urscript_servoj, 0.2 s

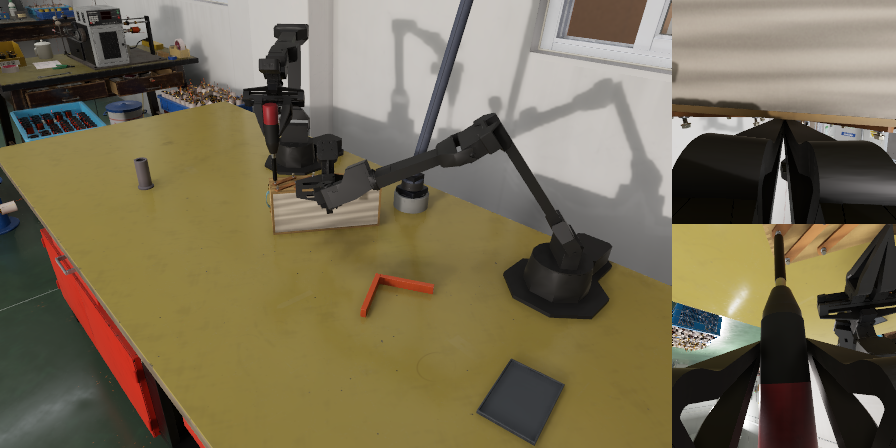R joints 45 -14 109 1 36 -1, 366 -157 270, 52 54 -66, -72 69 1, 36. L joints 49 38 77 78 71 -111, 276 -64 135, -56 -77 -31, 81 -59 -1, 0. Camera 1002 781 664, -58 -64 -50, -74 67 1
servoj([0.7920, -0.2404, 1.9059, 0.0216, 0.6288, -0.0224]) # right
rq_move(116) # right
servoj([0.8511, 0.6660, 1.3519, 1.3691, 1.2475, -1.9424]) # left
rq_move(255) # left

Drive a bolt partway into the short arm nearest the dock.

rq_move(154) # right
